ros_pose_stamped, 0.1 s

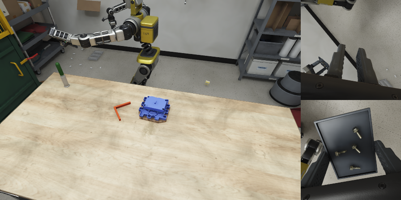R 434 -261 148, 0 0 -100, 63 -78 0, 78. L 494 271 245, -41 -56 -72, 75 25 -62, 21. Base. Camera -532 1401 983, 22 -67 -71, -95 -31 0
right_pose: {position: {x: 0.4338, y: -0.2609, z: 0.1480}, orientation: {x: 0.943, y: 0.334, z: -0.003, w: 0.000}}
right_gripper: {position: 0.0777}
left_pose: {position: {x: 0.4943, y: 0.2708, z: 0.2448}, orientation: {x: -0.487, y: -0.790, z: 0.373, w: 0.030}}
left_gripper: {position: 0.0208}
base: {forward: 0.0000, left: 0.0000, turn_left: 0.000}

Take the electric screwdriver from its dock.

right_pose: {position: {x: 0.4330, y: -0.2607, z: 0.1514}, orientation: {x: 0.943, y: 0.334, z: -0.001, w: 0.001}}
right_gripper: {position: 0.0677}
left_pose: {position: {x: 0.4933, y: 0.2710, z: 0.2454}, orientation: {x: -0.487, y: -0.790, z: 0.372, w: 0.029}}
base: {forward: 0.0199, left: 0.0000, turn_left: 0.000}
